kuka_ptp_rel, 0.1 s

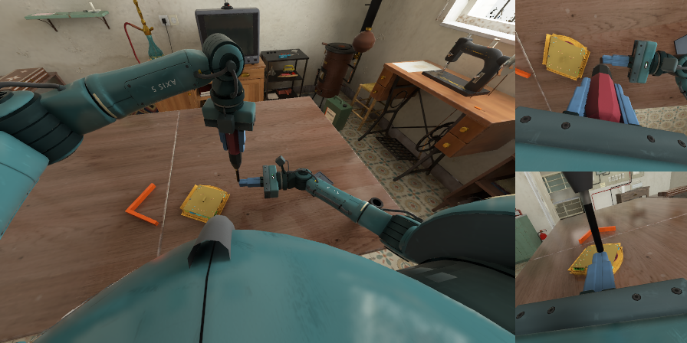R joints 22 30 -44 79 -48 50 -102, 458 -32 92, 17 98 -8, 98 -17 0, 0. L joints 89 9 -82 84 -93 98 55, 459 -20 267, 1 1 -100, -33 -94 -2, 33. Torso joints 421. Base. Camera 104 -15 584, 62 -12 -77, -20 -98 0

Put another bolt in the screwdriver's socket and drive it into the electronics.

R: PTP_REL {A1 2.26, A2 4.01, A3 -4.01, A4 4.90, A5 -4.46, A6 -5.34, A7 6.91}
L: PTP_REL {A1 0.57, A2 -0.17, A3 -0.35, A4 0.20, A5 -0.47, A6 0.41, A7 0.45}
L: GRIP(0.0)
